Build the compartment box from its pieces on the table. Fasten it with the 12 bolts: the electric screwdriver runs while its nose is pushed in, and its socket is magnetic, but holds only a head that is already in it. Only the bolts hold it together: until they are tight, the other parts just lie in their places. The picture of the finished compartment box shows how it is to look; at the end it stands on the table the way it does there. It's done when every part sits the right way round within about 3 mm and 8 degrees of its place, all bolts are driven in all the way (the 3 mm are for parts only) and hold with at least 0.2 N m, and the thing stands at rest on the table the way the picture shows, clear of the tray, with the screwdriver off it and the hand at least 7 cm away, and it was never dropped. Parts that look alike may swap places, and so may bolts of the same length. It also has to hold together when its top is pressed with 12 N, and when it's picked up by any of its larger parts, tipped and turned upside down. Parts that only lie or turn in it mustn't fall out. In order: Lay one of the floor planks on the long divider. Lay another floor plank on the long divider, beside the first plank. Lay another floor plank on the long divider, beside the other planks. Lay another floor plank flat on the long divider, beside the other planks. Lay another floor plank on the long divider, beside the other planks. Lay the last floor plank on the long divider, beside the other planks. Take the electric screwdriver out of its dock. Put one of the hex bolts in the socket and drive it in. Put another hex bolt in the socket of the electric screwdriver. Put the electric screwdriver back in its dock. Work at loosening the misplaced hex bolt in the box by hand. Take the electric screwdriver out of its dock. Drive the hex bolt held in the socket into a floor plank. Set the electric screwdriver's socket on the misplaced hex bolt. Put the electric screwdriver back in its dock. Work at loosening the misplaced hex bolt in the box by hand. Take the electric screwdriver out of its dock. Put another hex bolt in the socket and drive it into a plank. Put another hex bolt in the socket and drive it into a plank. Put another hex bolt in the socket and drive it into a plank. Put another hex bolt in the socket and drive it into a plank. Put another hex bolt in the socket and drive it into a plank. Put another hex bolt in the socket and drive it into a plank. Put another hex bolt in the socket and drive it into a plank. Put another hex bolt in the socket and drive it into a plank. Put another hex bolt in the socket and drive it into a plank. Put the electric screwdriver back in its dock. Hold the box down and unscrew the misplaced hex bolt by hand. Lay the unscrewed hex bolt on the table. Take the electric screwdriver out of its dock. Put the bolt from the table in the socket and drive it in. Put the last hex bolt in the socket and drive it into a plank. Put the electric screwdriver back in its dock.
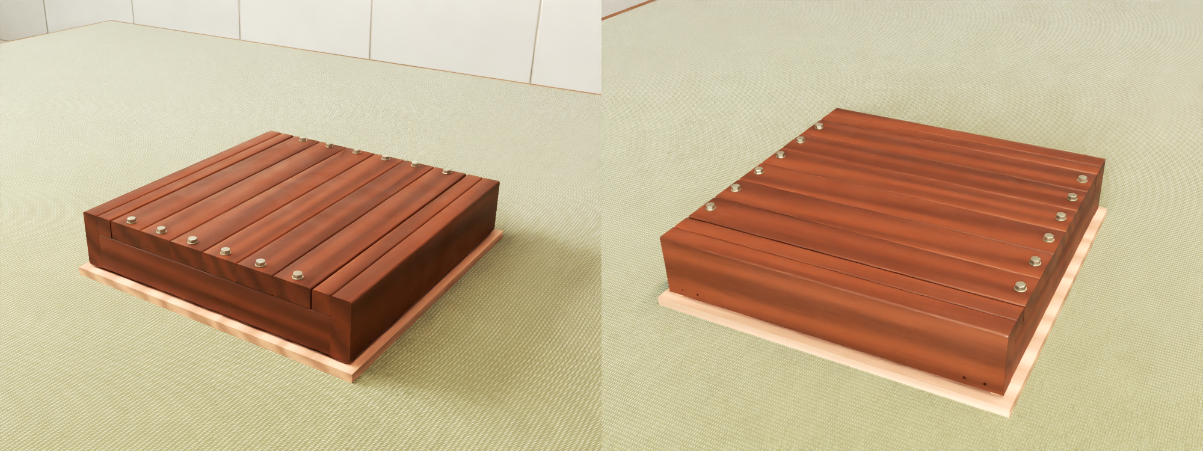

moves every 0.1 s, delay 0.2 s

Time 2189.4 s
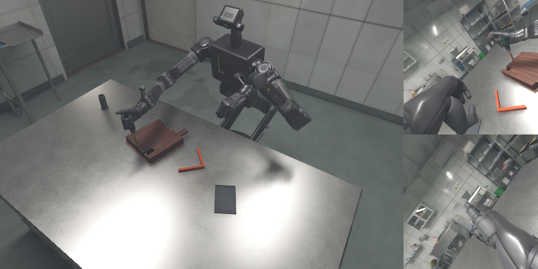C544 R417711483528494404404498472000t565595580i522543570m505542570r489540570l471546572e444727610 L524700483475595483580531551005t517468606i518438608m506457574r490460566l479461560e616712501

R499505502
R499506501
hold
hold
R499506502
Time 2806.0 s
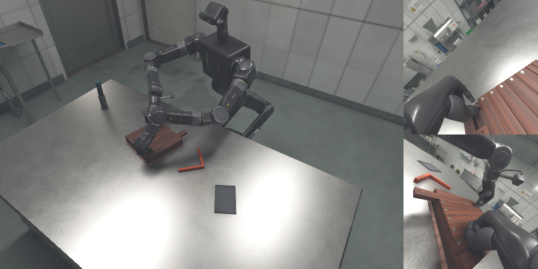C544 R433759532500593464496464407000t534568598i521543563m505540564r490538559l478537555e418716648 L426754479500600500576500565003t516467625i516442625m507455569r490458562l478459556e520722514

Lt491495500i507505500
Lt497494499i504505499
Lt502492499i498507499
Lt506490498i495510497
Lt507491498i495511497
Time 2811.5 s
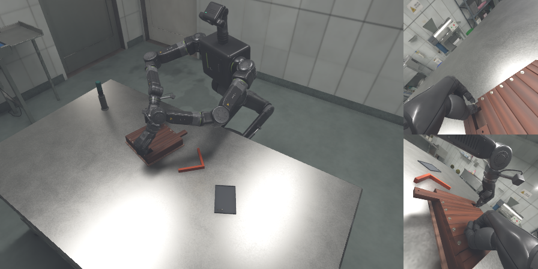C544 R433760532500593464496464407000t534568598i521543563m505540564r490538559l478537555e418716648 L426754479500600500576500565000t515463625i516446626m507455569r490458562l478459556e520722514

Lt498503500i501496500
Lt494501500i504499500
Lt491498500i508502500
Lt491495500i508505500
Lt496494500i505505500
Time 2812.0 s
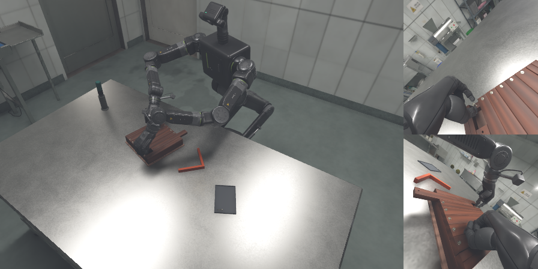C544 R433760532500593464496464407000t534568598i521543563m505540564r490538559l478537555e418716648 L426754480500600500576500565004t513467625i518441625m507455569r490458562l478459556e520722514

Lt502493500i500507499
Lt506490499i496509498
Lt508490498i495511497
Rt498488509 Lt508495499i497505499
Lt508495499
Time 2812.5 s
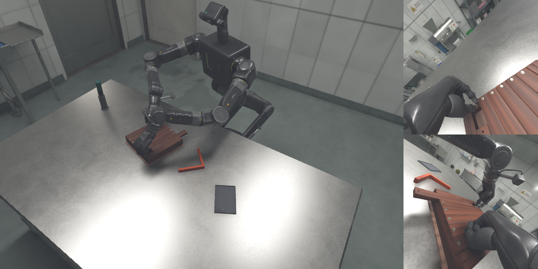C544 R433760532500593464496464407000t534568598i521543563m505540564r490538559l478537555e418716648 L426754479500600500576500565000t508460625i523450625m507455569r490458562l478459556e520722514

Li498504498
Lt507493498i497505497
Lt507492497
Lt507491497i498506497
Lt506490496
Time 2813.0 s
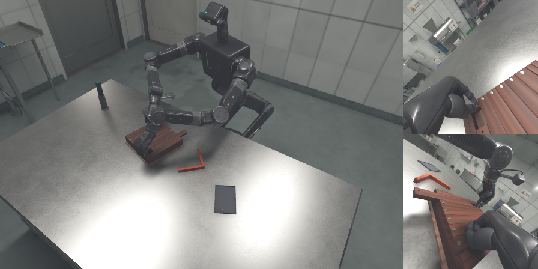C544 R433760532500593464496464407000t534568598i521543563m505540564r490538559l478537555e418716648 L426754480500600500576500565000t512463626i520448625m507455569r490458562l478459556e520722514

Li499508497
Lt504489497
Lt500501500i499498500
Lt499504500i499495500
Li500495500
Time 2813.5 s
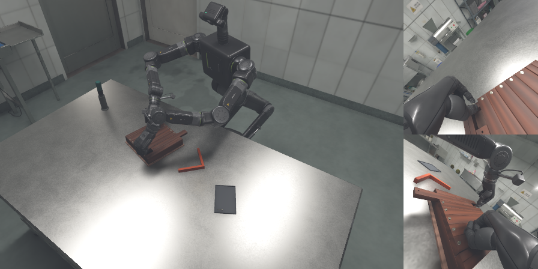C544 R433760532500593464496464407000t534568598i521543563m505540564r490538559l478537555e418716648 L426754480500600500576500565000t516463625i516446625m507455569r490458562l478459556e520722514

Lt496502500i503497500
Lt492499500i507500500
Lt491496500i509504500
Lt493494500i506505500
Lt499494499i501506499
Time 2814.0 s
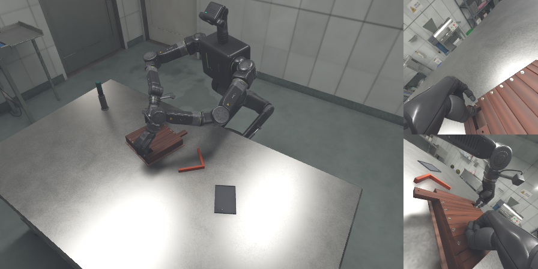C544 R433759532500593464496464407000t534568598i521543563m505540564r490538559l478537555e418716648 L426754479500600500576500565003t510466625i521442625m507455569r490458562l478459556e520722514

Lt504491499i497508498
Lt507490498i495511497
Lt508494499i496506498
Lt508495499
Rt498489510
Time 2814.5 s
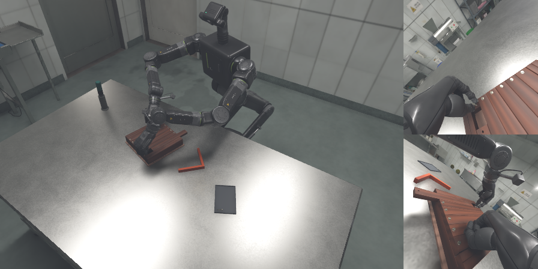C544 R433759532500593464496464407000t534568598i521543563m505540564r490538559l478537555e418716648 L426754479500600500576500565000t508460625i522450625m507455569r490458562l478459556e520722514

Lt508493498
Li498506497
Lt507491497i498507497
Li498507497
Lt507490496i499508497
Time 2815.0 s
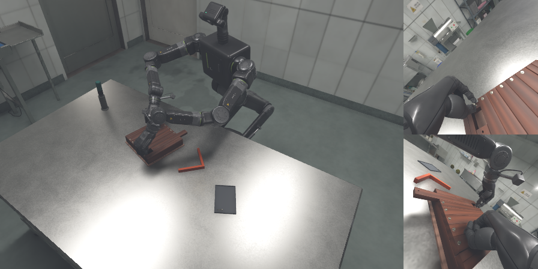C544 R433759532500593464496464407000t534568598i521543563m505540564r490538559l478537555e418716648 L426754479500600500576500565000t512463625i519447625m507455569r490458562l478459556e520722514

hold
Lt502500499i499499500
Rt498489509 Lt500503500i499496500
Lt500504500i499495500
Lt498503500i502497500
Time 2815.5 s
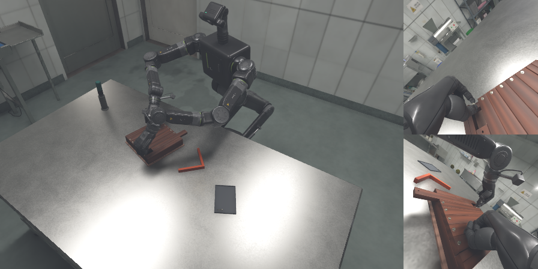C544 R433759532500593464496464407000t534568598i521543563m505540564r490538559l478537555e418716648 L426754480500600500576500565000t515464625i516445625m507455569r490458562l478459556e520722514

Lt494500500i505499500
Lt491497500i508503500
Lt492495500i508505500
Lt497494500i504505500
Lt502492499i498507498
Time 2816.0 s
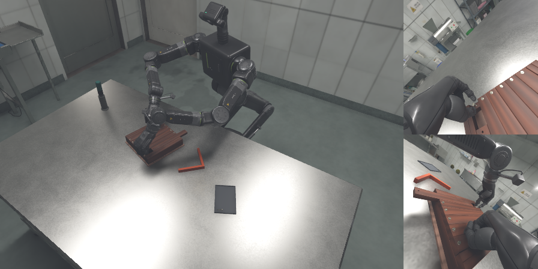C544 R433759532500593464496464407000t534568598i521543563m505540564r490538559l478537555e418716648 L426754480500600500576500565002t508466625i523443625m507455569r490458562l478459556e520722514

Lt506490498i495510497
Lt507491498i495510497
Lt508495500i497504499
Lt508495499
Lt508493498
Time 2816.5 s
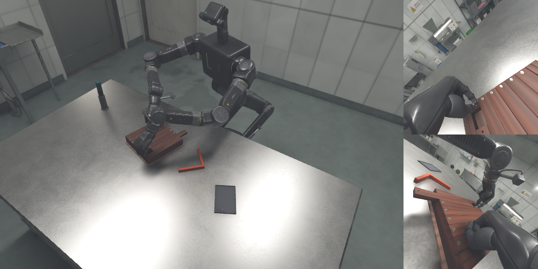C544 R433759532500593464496464407000t534568598i521543563m505540564r490538559l478537555e418716648 L426754480500600500576500565000t508460625i521450625m507455569r490458562l478459556e520722514

Lt508492497i499506497
Rt498488509 Li498507497
Lt507491497
Lt506490497
hold
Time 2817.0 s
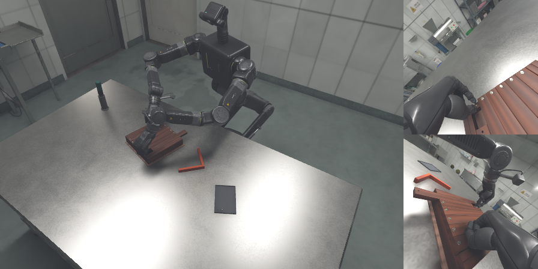C544 R433759532500593464496464407000t534568598i521543563m505540564r490538559l478537555e418716648 L426754480500600500576500565000t513463625i519448625m507455569r490458562l478459556e520722514

hold
Lt499502499i498497499
Lt499505500i498494500
Lt497504500i499495500
Lt495502500i504497500
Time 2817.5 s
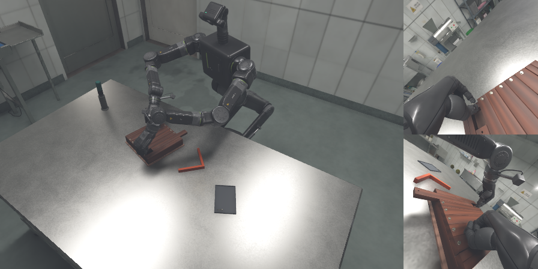C544 R433759532500593464496464407000t534568598i521543563m505540564r490538559l478537555e418716648 L426754480500600500576500565000t517463625i517446625m507455569r490458562l478459556e520722514

Lt492498500i508501500
Lt491495500i509504500
Lt494494500i505505500
Lt500493499i500507499
Lt505491499i496509498
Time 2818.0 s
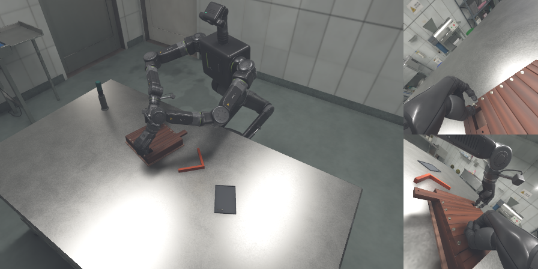C544 R433759532500593464496464407000t534568598i521543563m505540564r490538559l478537555e418716648 L426754479500600500576500565002t508465625i524443625m507455569r490458562l478459556e520722514

Lt507490498i495511497
Lt508495499i497505498
Lt508495499
Li498505498
Lt507493498
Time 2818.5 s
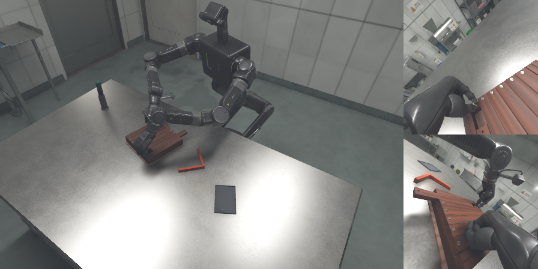C544 R433759532500593464496464407000t534568598i521543563m505540564r490538559l478537555e418716648 L426754480500600500576500565000t509461625i522449625m507455569r490458562l478459556e520722514

Lt507492497i497506497
Lt507491497
Lt507490497i498507497
hold
Lt504489496
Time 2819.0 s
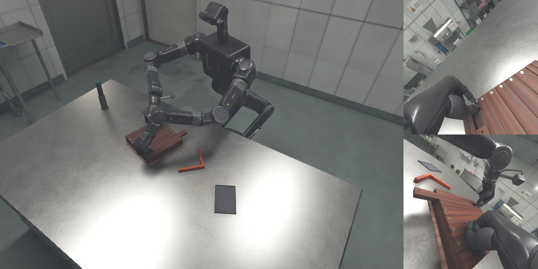C544 R433759532500593464496464407000t534568598i521543563m505540564r490538559l478537555e418716648 L426754480500600500576500565000t513463625i519447625m507455569r490458562l478459556e520722514

Lt500501499i499498500
Lt499504500i499495500
Lt497505500i499494500
Lt495503500i502497500
Lt492500500i506500500
